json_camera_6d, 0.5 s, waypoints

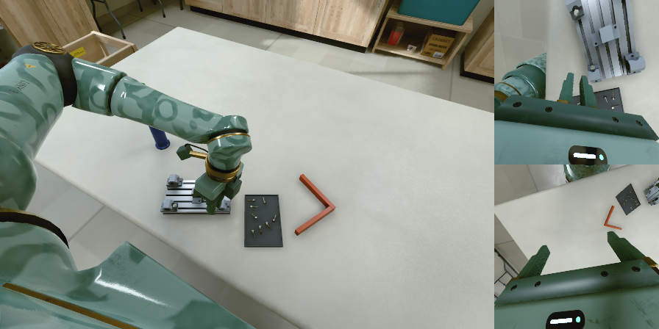R 309 9 166, 0 61 80, -87 -40 30, 110. L -78 98 578, -21 70 68, 52 -51 68, 13. Base. Camera 604, 0 -61 -79
{"right": {"position": [0.309, 0.009, 0.166], "rotation": [-0.499, 0.690, -0.525, -0.867, -0.396, 0.303], "gripper": 0.110}, "left": {"position": [-0.078, 0.098, 0.578], "rotation": [-0.824, -0.505, 0.255, 0.524, -0.510, 0.682], "gripper": 0.013}, "base": [0.000, 0.000, 0.000]}

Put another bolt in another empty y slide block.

{"right": {"position": [0.309, 0.009, 0.165], "rotation": [-0.499, 0.690, -0.525, -0.867, -0.396, 0.304], "gripper": 0.110}, "left": {"position": [-0.010, 0.119, 0.571], "rotation": [-0.563, -0.367, 0.741, 0.822, -0.341, 0.456], "gripper": 0.013}, "base": [0.000, 0.000, 0.000]}
